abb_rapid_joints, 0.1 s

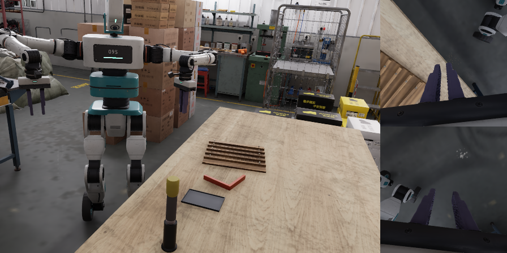R joints 117 64 -120 110 -81 81 22, 420 -331 178, 0 0 -100, 34 -94 0, 38. L joints 94 83 -91 123 92 -92 -21, 348 371 178, 0 0 -100, -87 -50 0, 13. Torso joints 358. Base. Camera 1925 128 678, -92 17 -35, 15 99 7
T_ROB_R: MoveAbsJ [117.0,64.5,-120.4,110.0,-81.2,80.8,22.0], vmax, fine, tool0;
T_ROB_R: g_MoveTo 37.8;
T_ROB_L: MoveAbsJ [93.6,83.4,-91.1,122.9,91.8,-91.9,-20.6], vmax, fine, tool0;
T_ROB_L: g_MoveTo 12.8;
Set_torso [358.4];
Set_base [0.0,0.0,0.0];

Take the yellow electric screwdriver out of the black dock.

T_ROB_R: MoveAbsJ [116.1,62.4,-119.9,108.9,-80.8,80.2,21.3], vmax, fine, tool0;
T_ROB_L: MoveAbsJ [93.5,85.6,-90.9,123.7,91.6,-91.9,-20.5], vmax, fine, tool0;
Set_base [9.5,-0.1,1.7];
